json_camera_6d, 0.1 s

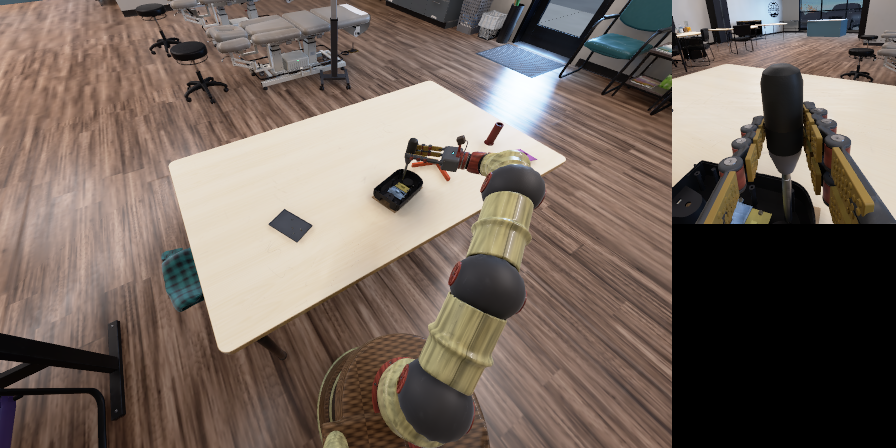R 302 -285 978, -88 -27 39, 45 -72 52, 36. Base. Camera 794, 0 -59 -81
{"arm": {"position": [0.302, -0.285, 0.978], "rotation": [-0.143, -0.635, -0.759, 0.453, -0.724, 0.520], "gripper": 0.036}, "base": [0.000, 0.000, 0.000]}

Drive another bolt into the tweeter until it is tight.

{"arm": {"position": [0.302, -0.284, 0.979], "rotation": [-0.142, -0.635, -0.759, 0.454, -0.724, 0.520], "gripper": 0.000}, "base": [0.000, 0.000, 0.000]}
